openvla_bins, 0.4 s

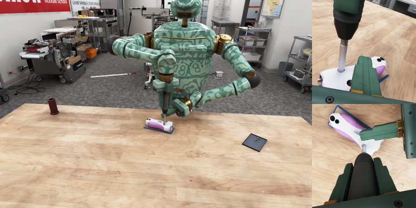R 43 -1 905, -1 89 45, 90 -19 39, 32. L 40 57 975, -88 39 -27, -43 -41 80, 0. Base. Camera 1326, 1 -89 -45

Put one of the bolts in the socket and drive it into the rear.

128 131 129 128 128 128 51 121 133 126 128 128 128 0 128 128 128
